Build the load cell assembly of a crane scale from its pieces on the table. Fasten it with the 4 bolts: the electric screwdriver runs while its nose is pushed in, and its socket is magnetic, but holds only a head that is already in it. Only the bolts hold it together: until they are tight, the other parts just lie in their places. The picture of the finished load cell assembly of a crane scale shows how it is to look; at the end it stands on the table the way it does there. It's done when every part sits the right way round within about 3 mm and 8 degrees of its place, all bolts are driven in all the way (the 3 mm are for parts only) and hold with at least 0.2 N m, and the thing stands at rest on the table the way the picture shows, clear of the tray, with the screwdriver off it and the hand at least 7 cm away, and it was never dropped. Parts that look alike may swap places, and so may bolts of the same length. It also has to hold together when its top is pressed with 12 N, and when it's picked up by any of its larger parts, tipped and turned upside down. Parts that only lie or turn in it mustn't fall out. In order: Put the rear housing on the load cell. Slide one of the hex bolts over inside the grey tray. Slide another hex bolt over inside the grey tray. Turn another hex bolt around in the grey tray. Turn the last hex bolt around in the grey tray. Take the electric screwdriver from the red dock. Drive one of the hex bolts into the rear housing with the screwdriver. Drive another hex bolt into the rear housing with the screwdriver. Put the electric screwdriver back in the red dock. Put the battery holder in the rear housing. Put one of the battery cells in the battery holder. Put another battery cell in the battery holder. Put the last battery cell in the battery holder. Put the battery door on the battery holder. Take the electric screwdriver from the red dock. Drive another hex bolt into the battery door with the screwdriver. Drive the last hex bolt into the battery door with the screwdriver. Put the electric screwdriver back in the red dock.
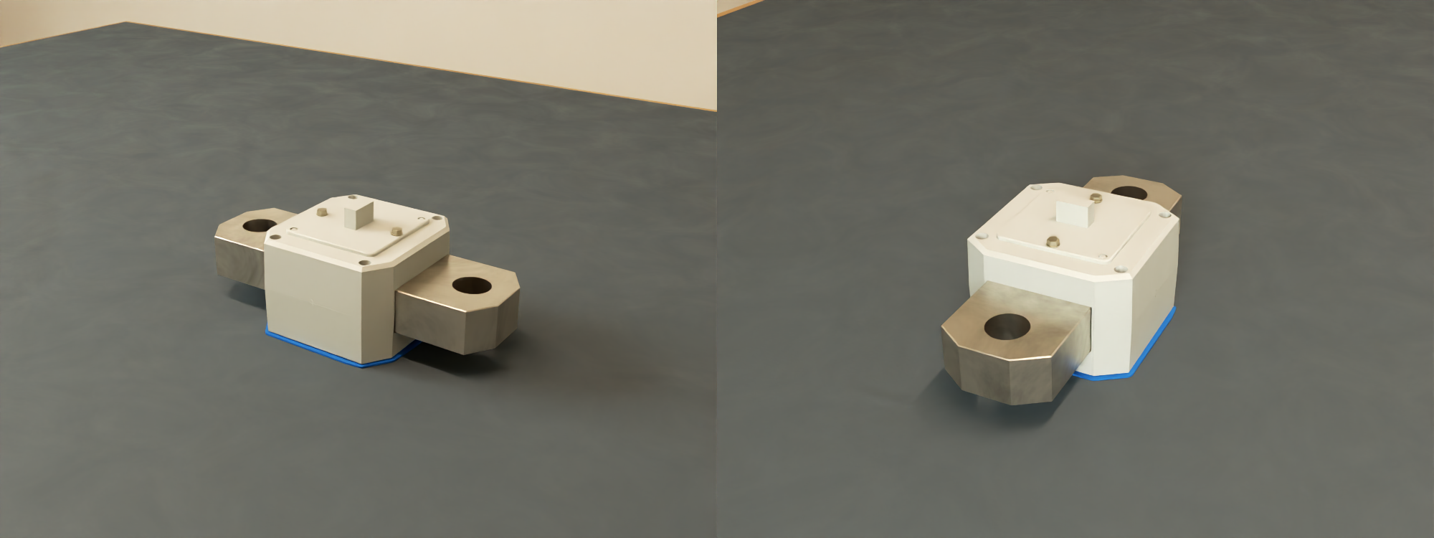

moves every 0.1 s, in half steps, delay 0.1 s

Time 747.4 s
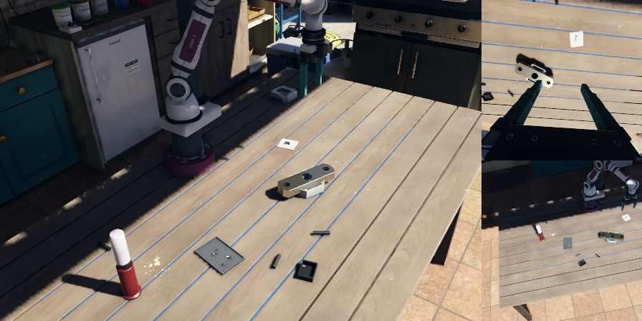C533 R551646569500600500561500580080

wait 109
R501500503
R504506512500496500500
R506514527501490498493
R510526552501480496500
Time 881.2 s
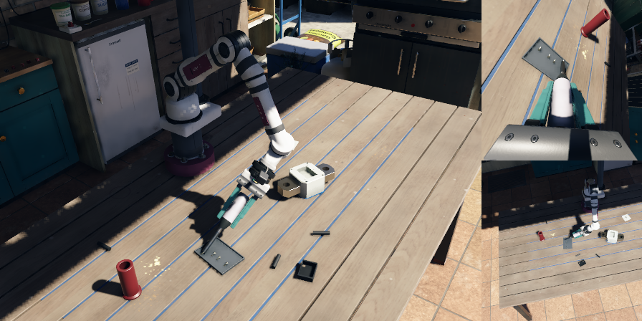C533 R484699481439570464421450536033

hold
R496500499
R498500499
R498498499
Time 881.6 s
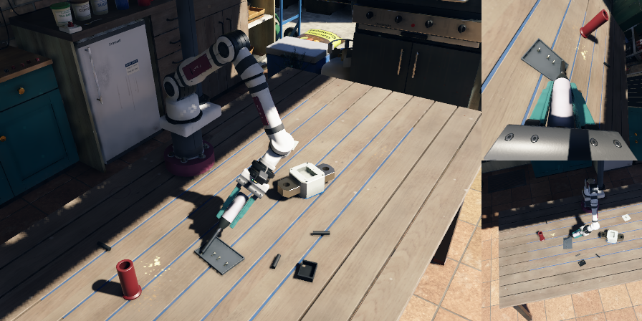C533 R484699481438570464422450536033

hold
R498498499
R503498503
R506498506
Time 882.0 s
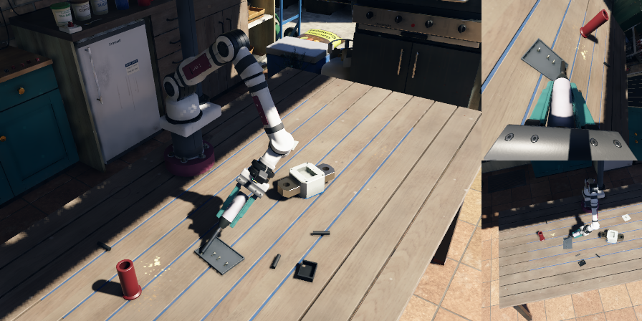C533 R484699481438570464421450536033

R510496509
R511494510
R511496510
R510498509
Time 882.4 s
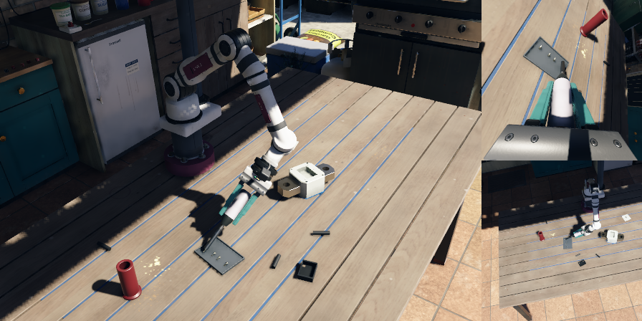C533 R486698483438570464422450536033

R506500506
hold
hold
hold
hold
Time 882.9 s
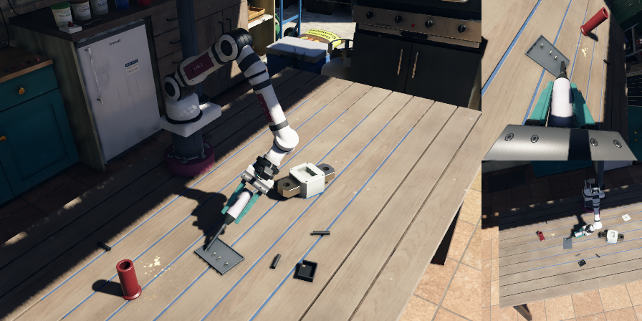C533 R487698484438570464422450536033

hold
hold
hold
hold
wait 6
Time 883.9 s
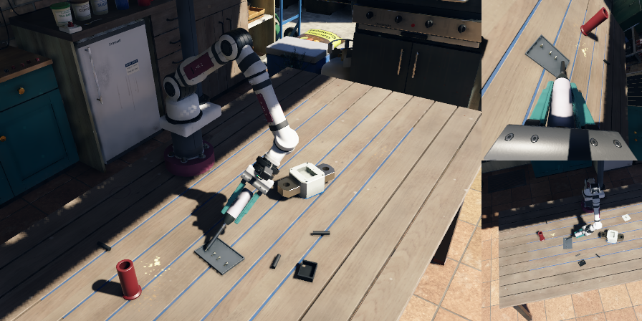C533 R487698484438570464422450536033

hold
hold
hold
hold
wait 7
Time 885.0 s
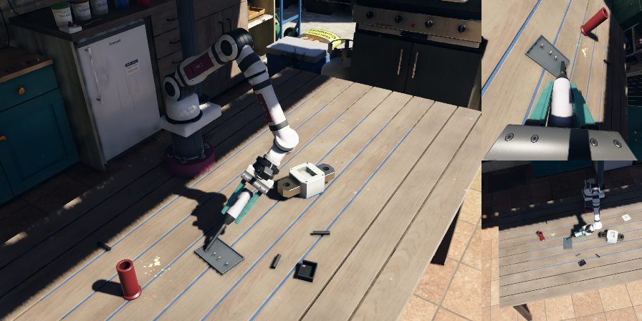C533 R487698484438570464422450536033

hold
hold
hold
hold
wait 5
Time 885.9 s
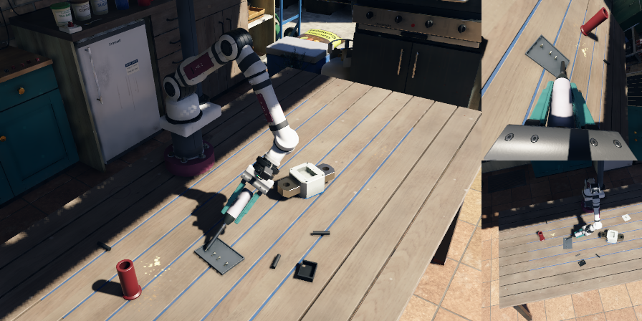C533 R487698484438570464422450536033

hold
hold
hold
hold
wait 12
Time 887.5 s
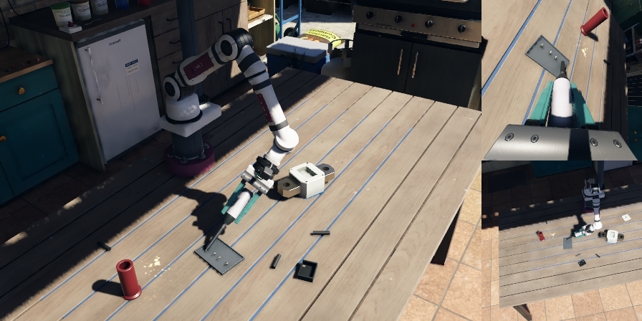C533 R487698484438570464422450536033

hold
hold
hold
hold
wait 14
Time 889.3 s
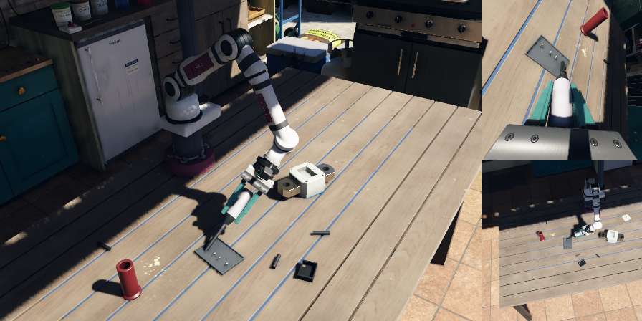C533 R487698484438570464422450536033

R500498500
R501486503
R506472506501502496500
R527458521508504488500
R547446537513506481500
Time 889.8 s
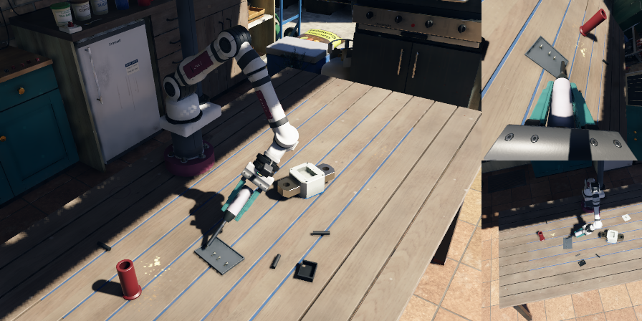C533 R488694485440572465421451536033

R563446544516508476500
R570450549520510473500
R571454553520510471500
R572456557520510471500
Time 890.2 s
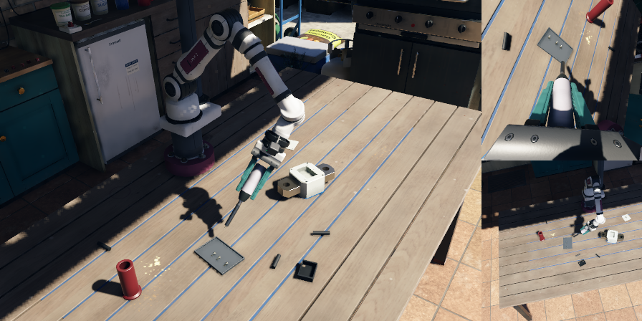C533 R502683495453586478415462536033

R571460559520510471500
R572464557520510471500
R570468555520510471500
R570472555520510471500
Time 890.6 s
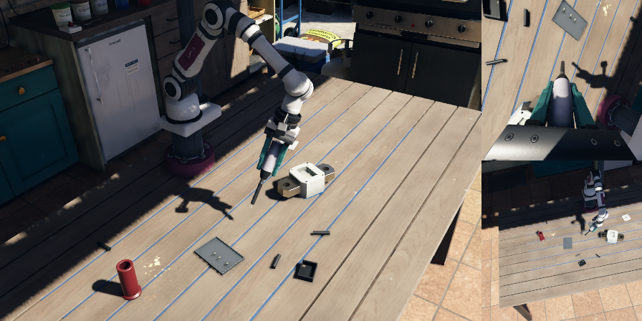C533 R517675508471596494411475538033

R573474554518508470500
R575474552518508470500
R575476554520510471500
R570480555520510471500
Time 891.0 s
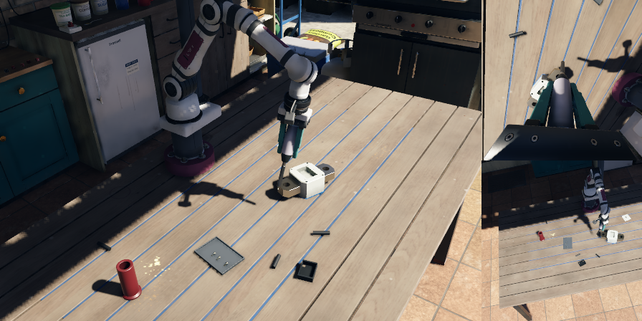C533 R533669520493599509409489541033

R560488547517508474500
R549498537513506479500
R532508523509504486500
R515516511504504493500
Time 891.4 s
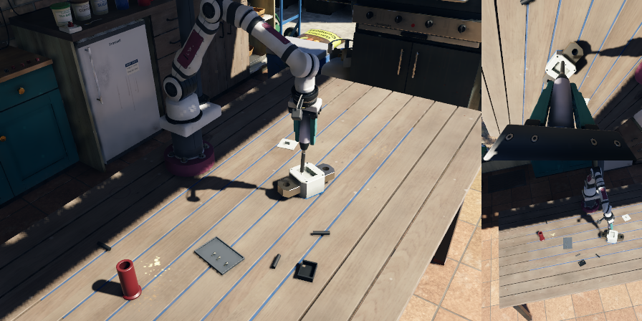C533 R544668529510597521411499545033

R507512504
hold
hold
hold
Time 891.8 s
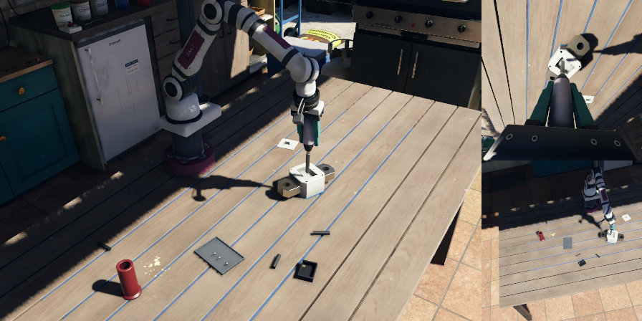C533 R546670530512597521411501546033

hold
hold
hold
hold
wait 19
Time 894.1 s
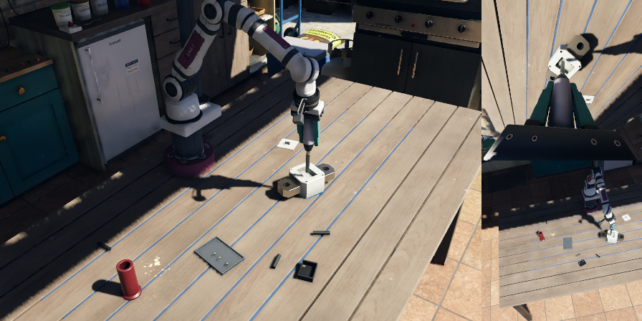C533 R546670530512597521411501546033

hold
hold
hold
hold
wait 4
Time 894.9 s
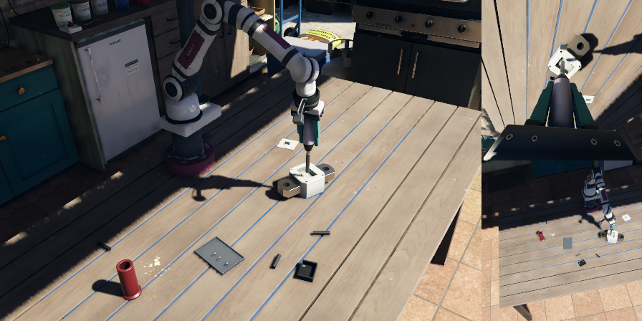C533 R546670530512597521411501546033

hold
hold
hold
hold
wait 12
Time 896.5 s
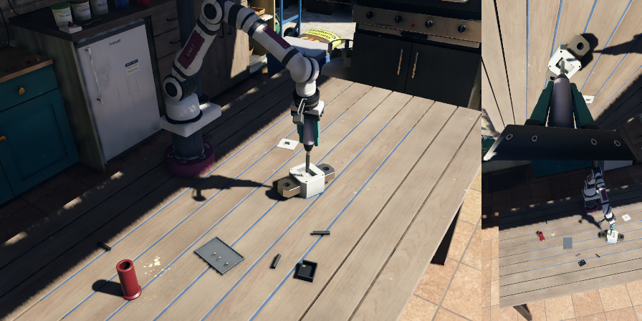C533 R546670530512597521411501546033

hold
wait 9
R500502500
R502510501
R503514499502500501500
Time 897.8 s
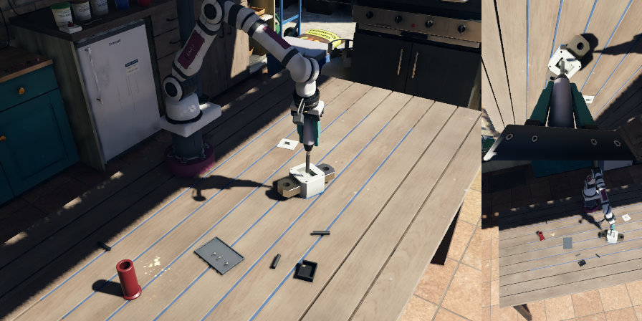C533 R546671530512597522411501546033

R501514498
R499512497
R499508497
R499504497
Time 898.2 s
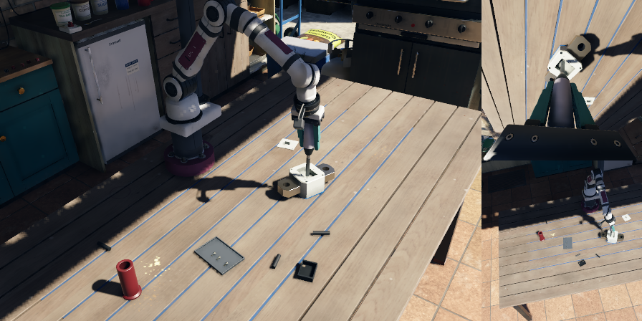C533 R546674530512597522411500546033

R498504499
R500506500
R500504500
R500504500
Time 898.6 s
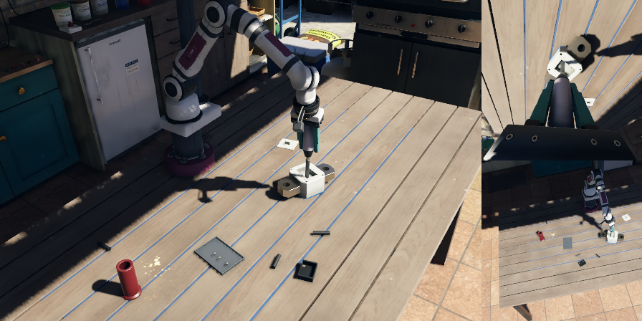C533 R546675530512597522411500546033

hold
R500502500
hold
hold
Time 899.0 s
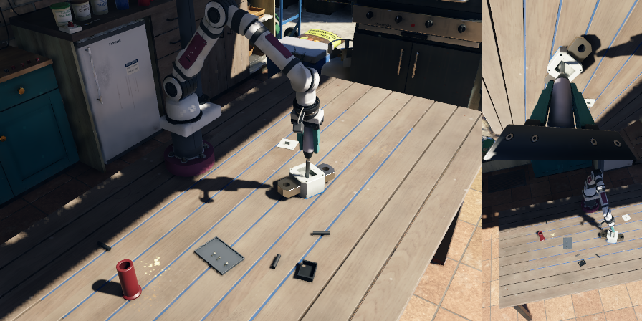C533 R546676530512597522411500546033

hold
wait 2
R500498500501498498500
hold
hold
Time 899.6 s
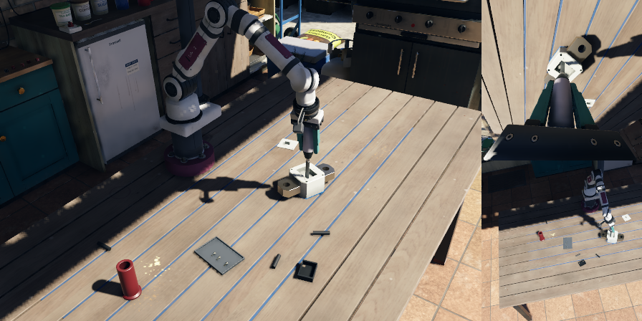C533 R546676530512597522411500546033

R501500498
R500504500
R500506500
R500508500
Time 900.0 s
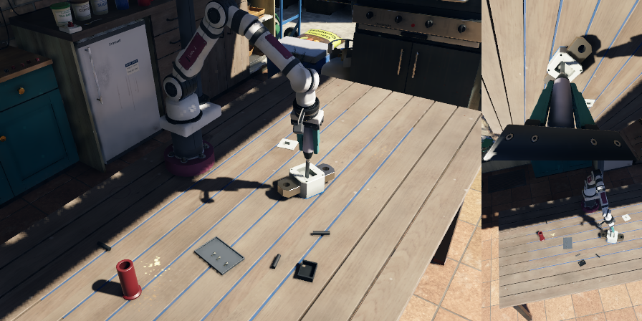C533 R546676530512597522411500546033

hold
R500506500
hold
R500508500
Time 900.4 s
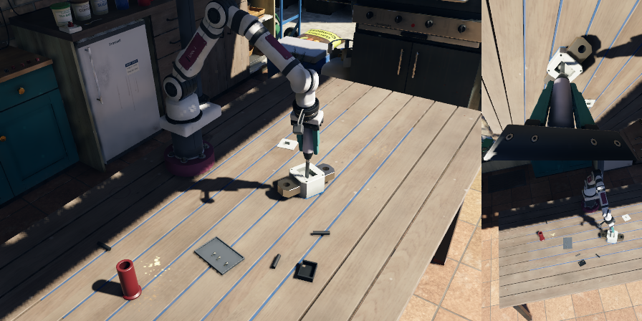C533 R546677530512597523411500546033

hold
hold
R500508500
hold
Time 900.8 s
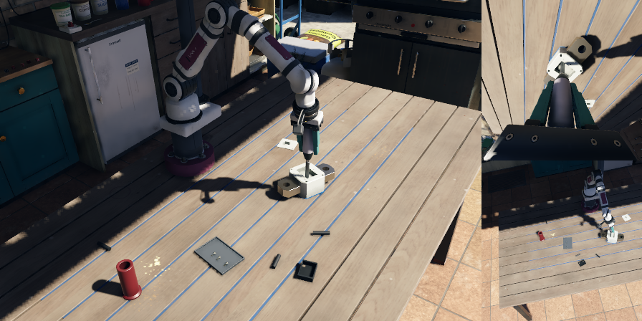C533 R546677530512597523411500546033

hold
R500508500
hold
hold
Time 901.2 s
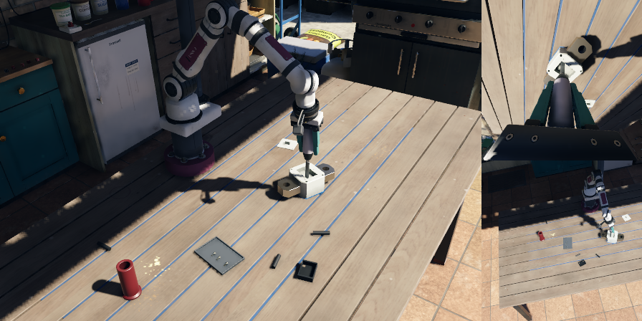C533 R546677530512597523411500546033

R502508501
hold
R500508500
hold
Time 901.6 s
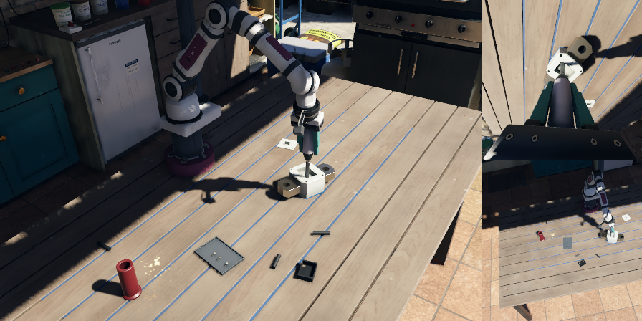C533 R546678530512597523411500546033

R500508500
hold
hold
R500508500
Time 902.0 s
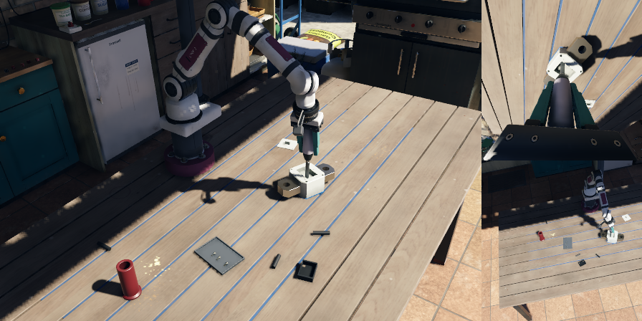C533 R546678530512597523411500546033

R500510500
hold
hold
hold
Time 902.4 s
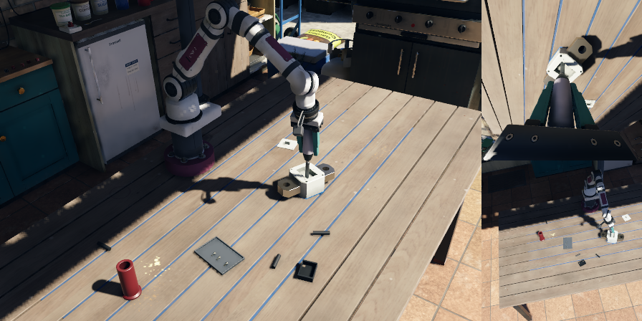C533 R546678530512597523411500546033

hold
hold
hold
hold
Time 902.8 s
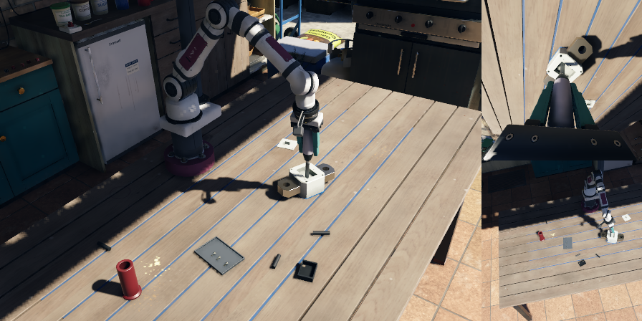C533 R546678530512597523411500546033

hold
R500510500
hold
hold
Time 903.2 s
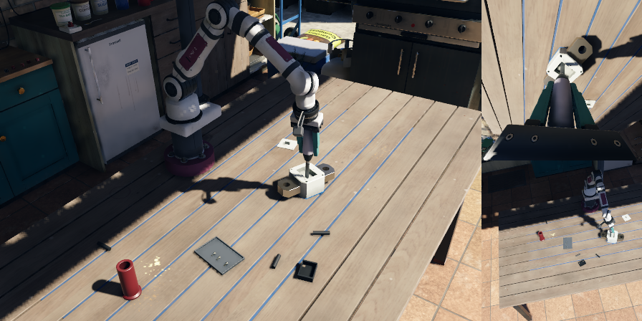C533 R546678529512597523411500546033

hold
hold
hold
hold
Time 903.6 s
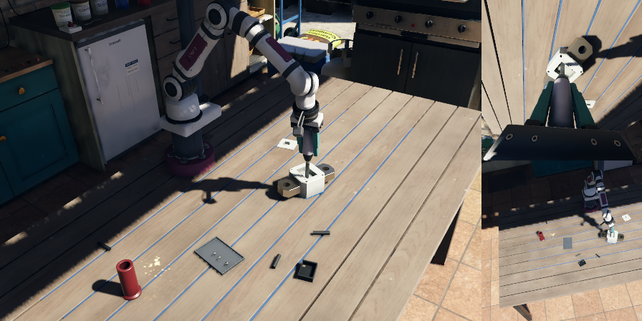C533 R546678530512597523411500545033

hold
hold
hold
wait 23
R500504500
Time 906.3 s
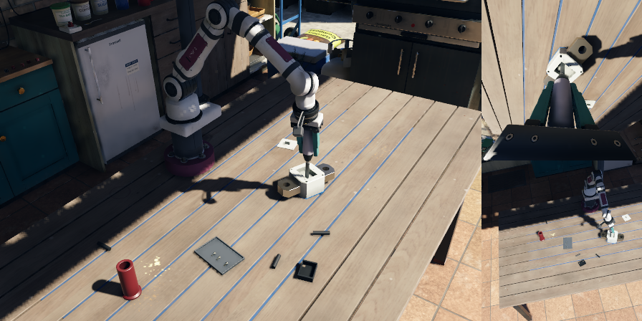C533 R546678529512597523411500546033

R500492500
R497476497
R494460492497502501500
R484452484493504508500
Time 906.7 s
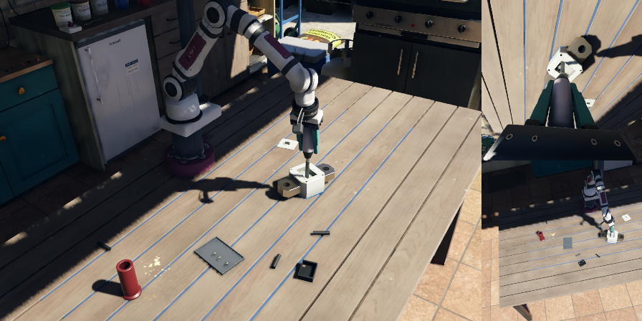C533 R545673529512597522411501546033

R467466466482506515500
R453482451477508520500
R444494446474510521500
R440500446472510522500
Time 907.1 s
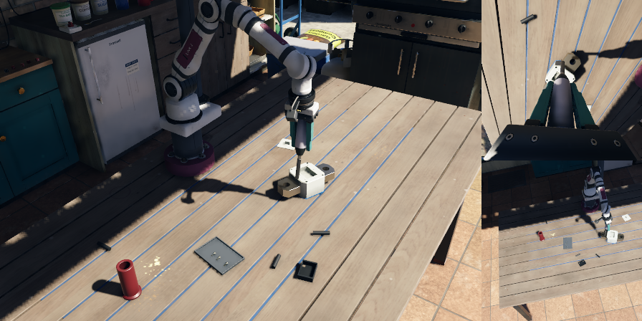C533 R536669520501600507414497551033

R441508449472510522500
R442512447473510523500
R440518444473510523500
R441524443472510522500
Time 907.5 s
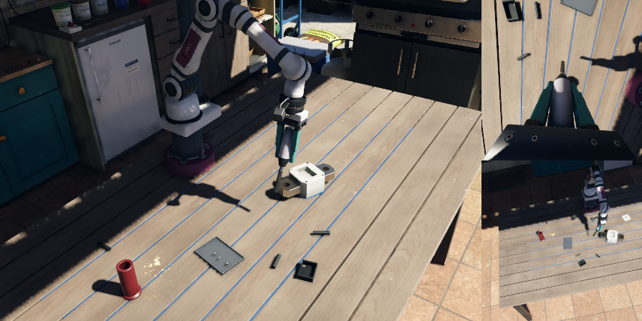C533 R523672508485598488419495558033

R443532443471510524500
R445538444471510524500
R445542444472510522500
R444546441472510520500
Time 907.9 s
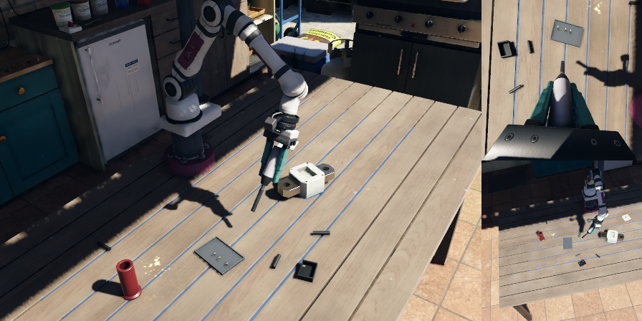C533 R511680495468590470425495565033

R443552443472510520500
R447556449472510520500
R454558460477508518500
R464554469483504513500
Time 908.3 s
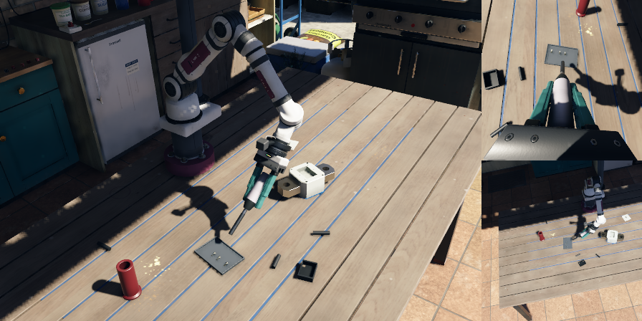C533 R500692484453577458430497572033

R475544479
R486532491
R492520497
R496508499
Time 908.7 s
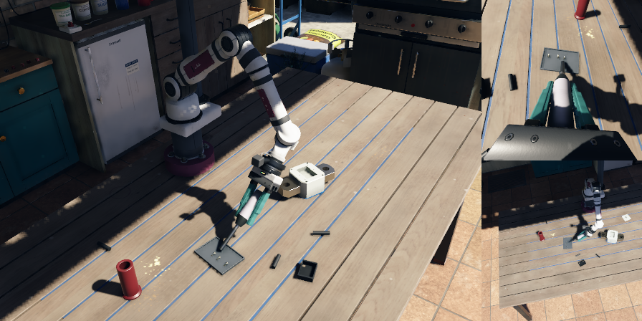C533 R496700481451574455431498572033

hold
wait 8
R500502500
R499504502
hold
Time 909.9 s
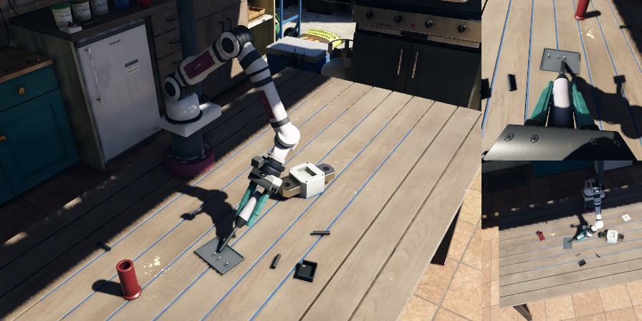C533 R496700481450573454431498572033

hold
hold
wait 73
R498500499
R494498500
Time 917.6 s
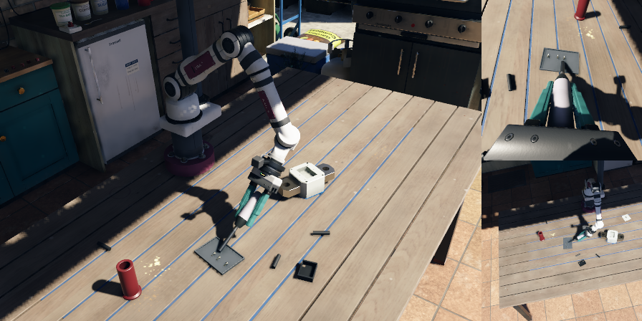C533 R496700481450574454430498572033

R492496499501502498500
R492496499
R494496498
R497496497
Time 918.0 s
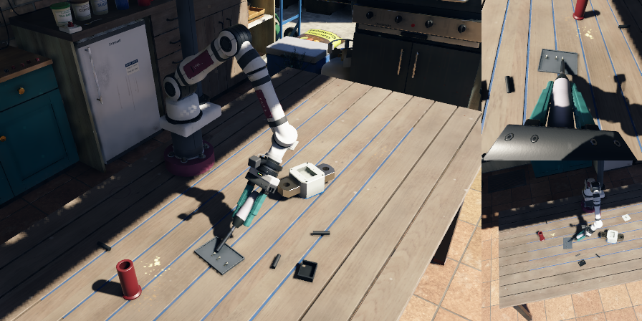C533 R494700481451574455431498572033

hold
hold
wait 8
R498498499
R497498497
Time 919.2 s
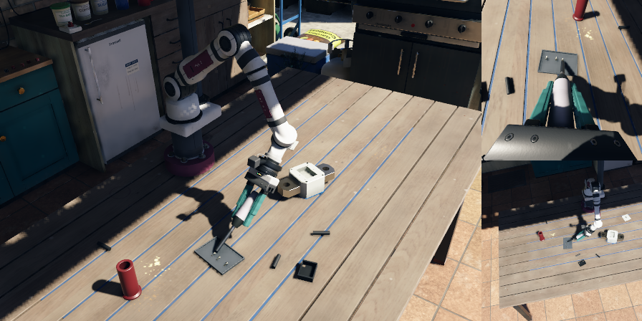C533 R494699481451574455431498572033

R496500494
R496500492
R496500494
R496500499
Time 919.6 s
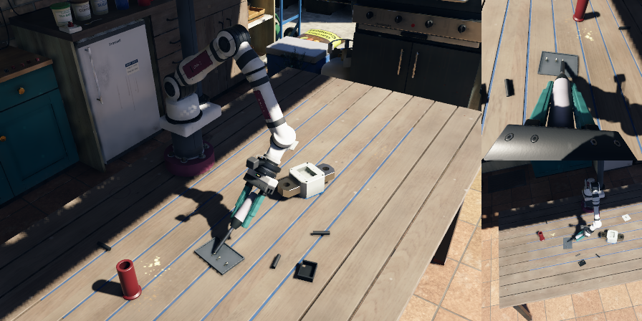C533 R493700480450574455431498573033

R497500501
R498502499
hold
R501502498
